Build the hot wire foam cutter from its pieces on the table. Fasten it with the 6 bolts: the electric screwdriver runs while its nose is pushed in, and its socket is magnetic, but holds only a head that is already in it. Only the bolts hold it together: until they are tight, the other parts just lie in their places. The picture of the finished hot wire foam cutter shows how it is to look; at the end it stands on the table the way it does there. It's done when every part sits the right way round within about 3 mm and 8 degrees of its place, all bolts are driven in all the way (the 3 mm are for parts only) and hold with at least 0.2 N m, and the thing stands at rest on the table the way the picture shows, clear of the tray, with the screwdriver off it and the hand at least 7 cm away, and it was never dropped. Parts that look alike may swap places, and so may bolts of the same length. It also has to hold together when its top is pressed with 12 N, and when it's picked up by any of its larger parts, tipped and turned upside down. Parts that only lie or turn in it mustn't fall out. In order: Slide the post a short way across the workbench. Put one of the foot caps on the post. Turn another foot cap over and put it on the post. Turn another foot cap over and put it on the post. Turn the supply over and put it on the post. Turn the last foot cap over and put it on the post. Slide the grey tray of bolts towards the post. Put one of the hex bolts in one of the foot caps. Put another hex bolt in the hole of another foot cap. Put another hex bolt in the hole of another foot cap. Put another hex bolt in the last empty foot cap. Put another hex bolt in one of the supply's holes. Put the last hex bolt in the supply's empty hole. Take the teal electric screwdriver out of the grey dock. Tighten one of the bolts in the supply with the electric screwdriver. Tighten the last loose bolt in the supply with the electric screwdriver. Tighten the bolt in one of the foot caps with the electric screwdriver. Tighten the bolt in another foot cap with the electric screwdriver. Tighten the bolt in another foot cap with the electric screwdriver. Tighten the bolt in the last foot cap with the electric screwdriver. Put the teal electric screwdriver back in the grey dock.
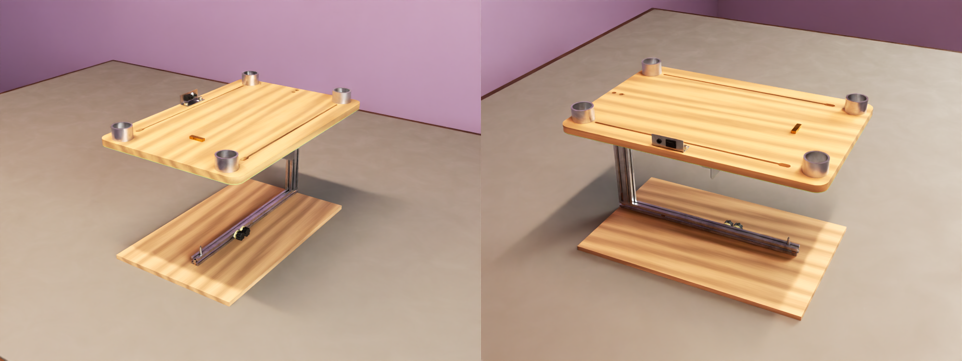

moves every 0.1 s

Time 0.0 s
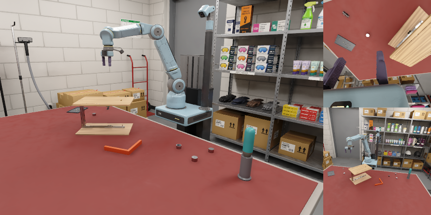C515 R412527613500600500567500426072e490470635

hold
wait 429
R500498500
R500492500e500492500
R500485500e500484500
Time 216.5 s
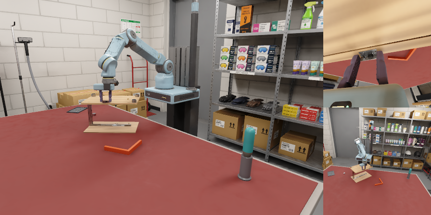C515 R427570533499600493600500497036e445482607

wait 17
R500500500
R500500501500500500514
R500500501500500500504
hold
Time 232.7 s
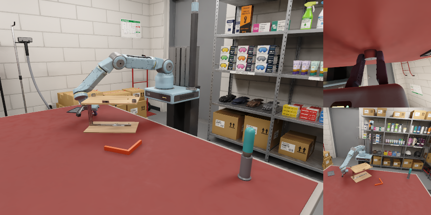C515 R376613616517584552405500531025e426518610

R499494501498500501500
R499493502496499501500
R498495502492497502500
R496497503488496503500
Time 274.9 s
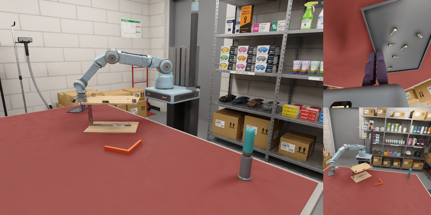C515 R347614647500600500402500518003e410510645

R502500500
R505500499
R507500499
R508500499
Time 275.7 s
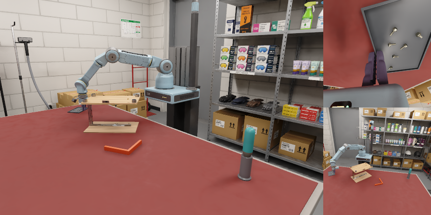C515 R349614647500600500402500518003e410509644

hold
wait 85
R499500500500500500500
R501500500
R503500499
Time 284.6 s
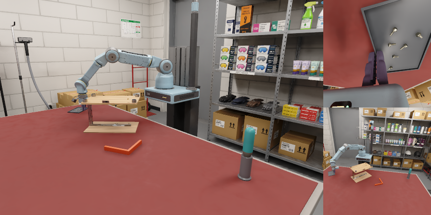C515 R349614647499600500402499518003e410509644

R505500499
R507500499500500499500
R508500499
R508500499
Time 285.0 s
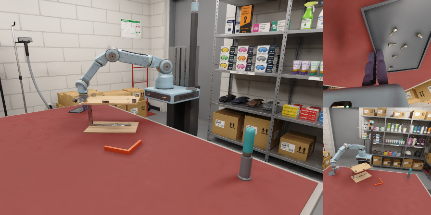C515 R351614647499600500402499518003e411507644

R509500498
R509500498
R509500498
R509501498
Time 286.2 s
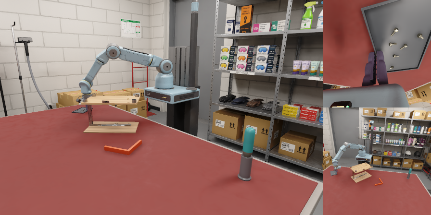C515 R358614646499600500402499518003e413502642

R510501499
R509501498
R509501498
R509501498
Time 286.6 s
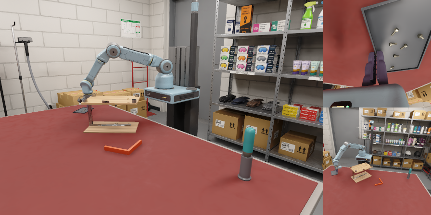C515 R360614645499600500402499518003e413500642

R510501498
R510501498
R509501498
R509501498
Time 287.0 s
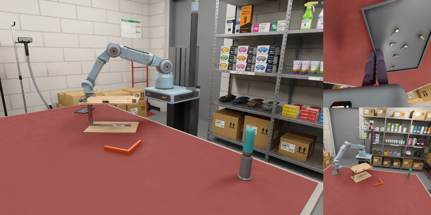C515 R363614645499600500402499518003e414499641

R508501498
hold
hold
hold
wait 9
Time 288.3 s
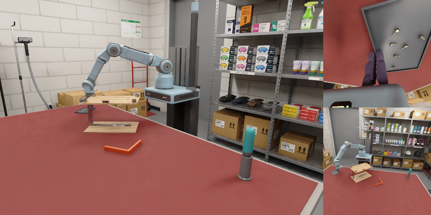C515 R364614645499600500402499518003e414498641

R503501499500500499514
R503501499500500499504
hold
hold
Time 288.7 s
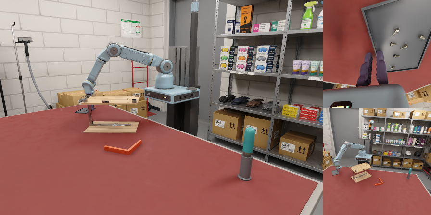C515 R364614645499600500402499518010e414498641

hold
hold
hold
hold
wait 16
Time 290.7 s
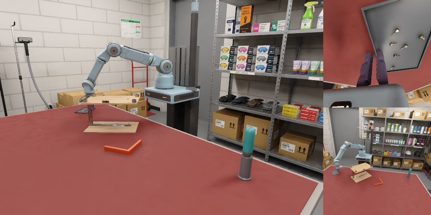C515 R364614645499600500402499518010e414498641

hold
hold
hold
hold
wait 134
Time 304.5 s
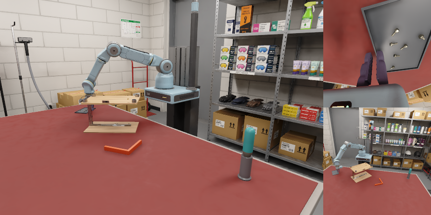C515 R364614645499600500402499518010e414498641

hold
hold
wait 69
R503501499500500499505
R501499500
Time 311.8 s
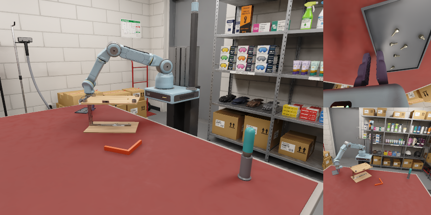C515 R364614645499600500402499518014e414498641

R500495500
R499490500
R497488500500498500500
R493490498500494500500
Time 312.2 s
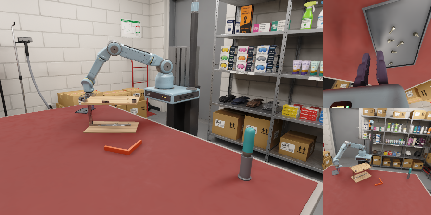C515 R363609645500600500401500516015e415496641

R488494497501488500504
R483497495502481500500
R479499494502475500504
R476500493503471501500
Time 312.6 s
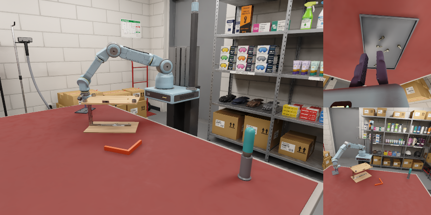C515 R355608642499600503401500485019e414499642

R475501493503471501500
R477502493502473500500
R479503495502476500500
R483503495502483501500
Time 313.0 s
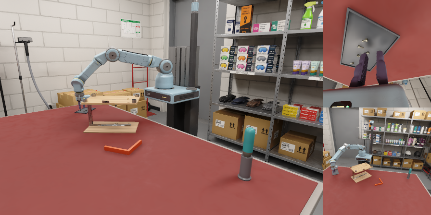C515 R345609640497600506414501448019e411507643

R487504496501490501500
hold
R498501501500499500500
hold
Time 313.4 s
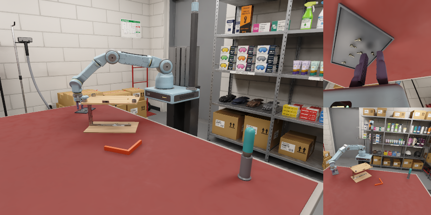C515 R343610639497600506418501443020e410511644

R500500500
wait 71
R500500500500500500496
R501501501
R502503502500499500491
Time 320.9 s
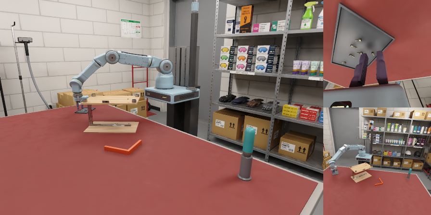C515 R343610639497600506418501443020e410511644

R503505503500498500500
R503505503
R503504502500499500500
hold
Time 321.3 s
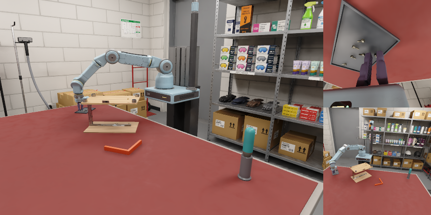C515 R344612641496600506419501441011e410511644

hold
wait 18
R500502501
R500505501
R499506501
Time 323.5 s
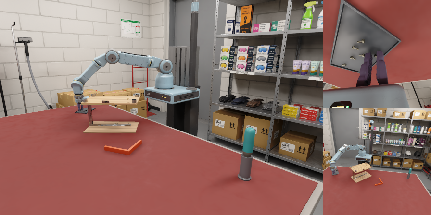C515 R344613641496600506419501441011e410512645

R499504501
hold
hold
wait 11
R500500500500500500497
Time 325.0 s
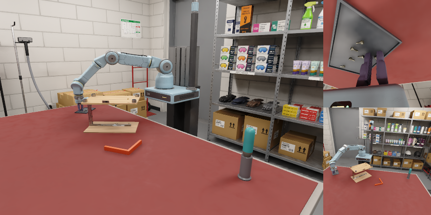C515 R344614641496600506419501441011e409512645

hold
hold
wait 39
R500499500
R500494499
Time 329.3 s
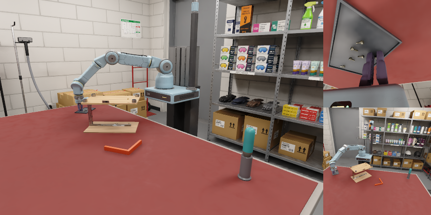C515 R344614641496600506419501441007e409512645

R501487498
R504481495499500498500
R507477490498501496500
R513473483495501492500
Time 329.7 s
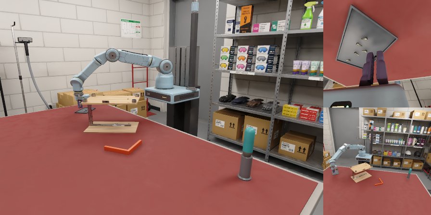C515 R345606639499600504419502442007e411507644

R520470476492502488500
R524468471489502484500
R526468467485502481500
R527467465482502480500
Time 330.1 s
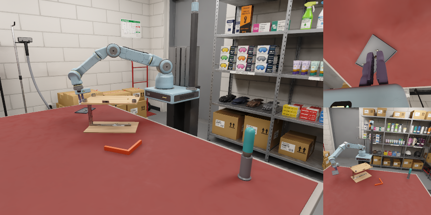C515 R355593626521597488418510443007e412500646

R529468466480502480500
R530468464477502481500
R529469462475503482500
R530470461474503483500
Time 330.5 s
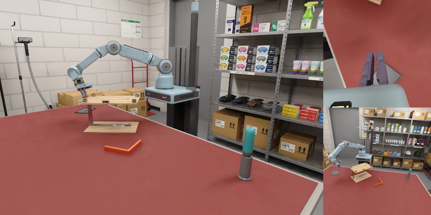C515 R367579610544579457420513442007e412496652

R530471460472504484500
R529471461472505486500
R526472462473505488500
R523476466477505491500
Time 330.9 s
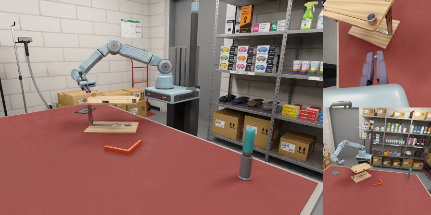C515 R379567593553546429418506443007e411495659

R520482471481505494500
R515489480488503496500e499500507
R510495488494502498500
R505498494
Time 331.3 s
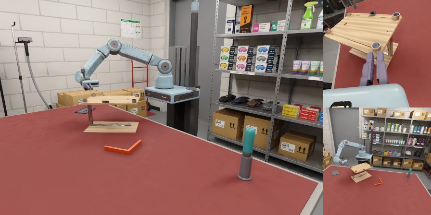C515 R386561584551528419415500447007e411494661

hold
hold
hold
hold
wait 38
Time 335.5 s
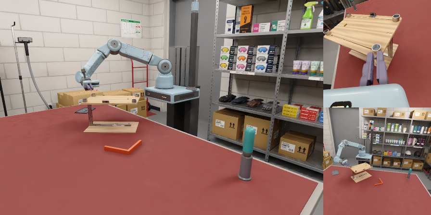C515 R387561583551528418415500447007e411494661

R501500498
R504500494
R508500489
R511500484
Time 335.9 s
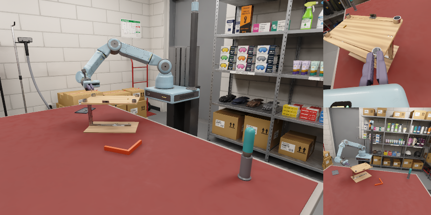C515 R389561580551528418415500447007e412494659

R511502484
R509505487
R506507492
R503507496
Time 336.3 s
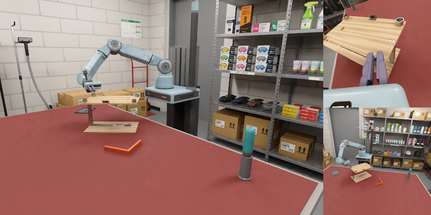C515 R392563575551528418415500447007e412494656

R501506499
hold
R500501500
hold
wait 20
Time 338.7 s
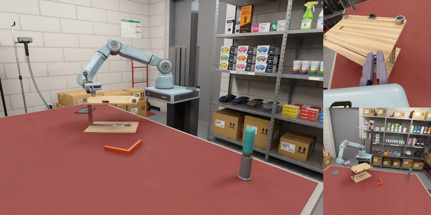C515 R392564574551528418415500447007e412495656

R500501500499500499500
R500501500498500498500
hold
hold
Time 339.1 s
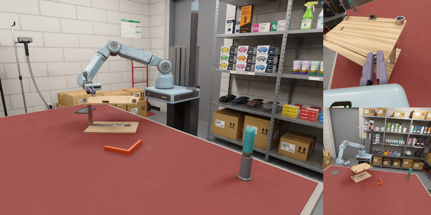C515 R392565574551525418415501447007e411496656

hold
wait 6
R500500500500500500505
hold
hold
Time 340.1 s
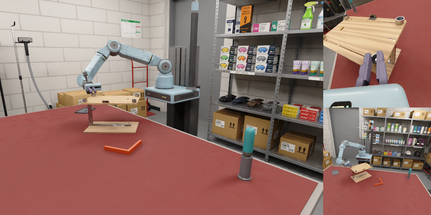C515 R392565574551525418415501447012e411496656

hold
hold
hold
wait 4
R500499500
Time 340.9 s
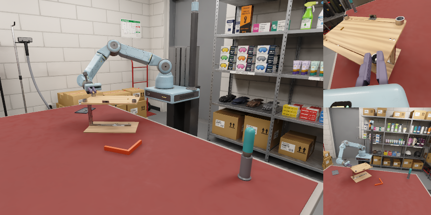C515 R392565574551525418415501447012e411496656

R500497500
R499495499500500500508
R497494498
R495494496500500500517
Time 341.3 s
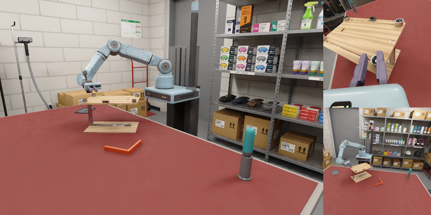C515 R392563574551526418415501447019e411495656

R493495495
R495498495
hold
R499500500
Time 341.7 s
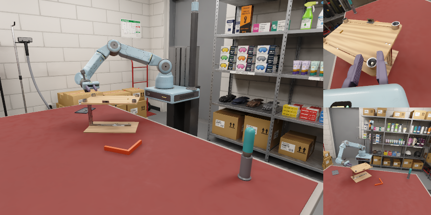C515 R390562572551525418415501447030e411496654

hold
R500500500
hold
hold
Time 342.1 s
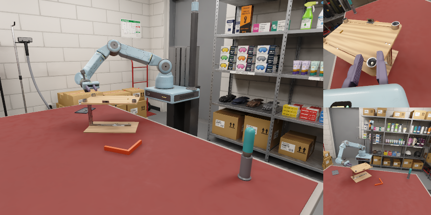C515 R390562572551525418415501447030e411496654

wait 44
R498500503501500500503
R496499508503499501503
R493502517507498503493
R489507526513496506500
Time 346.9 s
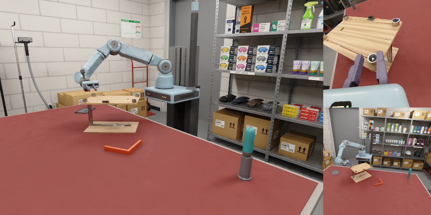C515 R388562576552531420416502446026e412494655

R484514534518495510500
R481521539523494512500
R479526543525493514496
R479528544525493516500
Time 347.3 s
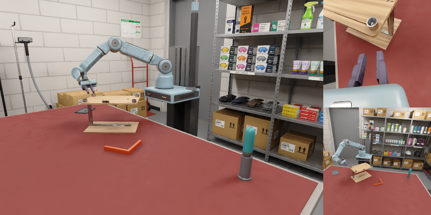C515 R381570593550562440420506440023e414490652

R479530545524494517500
R478530545523494518500
R477530544521493518497
R477530542519493518507
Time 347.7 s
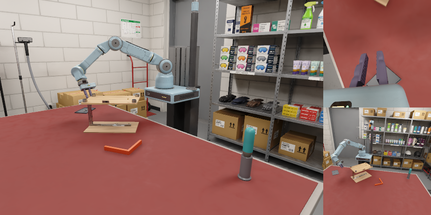C515 R371583612535588469424508435020e416489648

R478531541518493519514
R478531540516493519500
R478530539513493518489
R479530539511493516500
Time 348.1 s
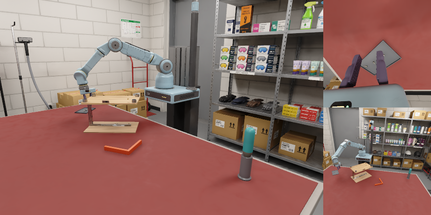C515 R362596630512599494430504429030e416491644

R482528535508494514500
R484526530506495511500
R488523524504497507500
R493517516502499504500
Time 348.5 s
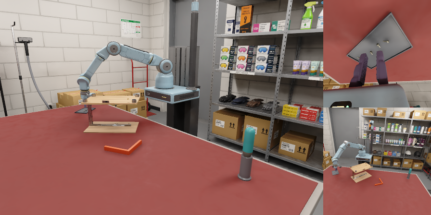C515 R355607643496600504435501424020e413497645

R497510509
hold
hold
hold
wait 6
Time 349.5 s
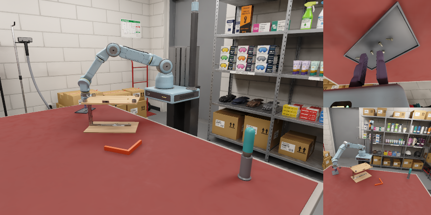C515 R354609645495600504435500424020e412499646

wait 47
R500500500500499500495
R501502502
R502505503500499500493
R503506504500499500500
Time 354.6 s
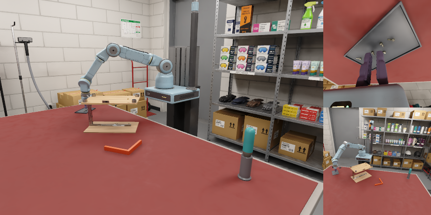C515 R355610646495600504436500423011e412499647

R503506504500498500500
R503504503
hold
R500500500
